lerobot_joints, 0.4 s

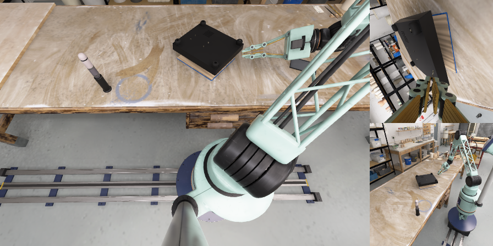R joints 69 42 121 54 77 -37, 449 -357 158, 56 74 -37, -67 15 -72, 6. Torso joints 6. Base. Head -26 65. Camera 35 183 653, 38 -18 -91, -44 -90 0
{"j1.pos": 69.2, "j2.pos": 42.4, "j3.pos": 121.2, "j4.pos": 53.7, "j5.pos": 77.4, "j6.pos": -37.2, "grip.pos": 3, "t1.pos": 5.6, "forward.pos": 0.0, "left.pos": 0.0, "turn_left.pos": 0.0, "pan.pos": -26.0, "tilt.pos": 65.0}

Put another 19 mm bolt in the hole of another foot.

{"j1.pos": 67.4, "j2.pos": 44.3, "j3.pos": 131.7, "j4.pos": 64.0, "j5.pos": 81.0, "j6.pos": -17.2, "grip.pos": 2, "t1.pos": 5.6, "forward.pos": 0.0, "left.pos": 0.0, "turn_left.pos": 0.0, "pan.pos": -26.0, "tilt.pos": 65.0}
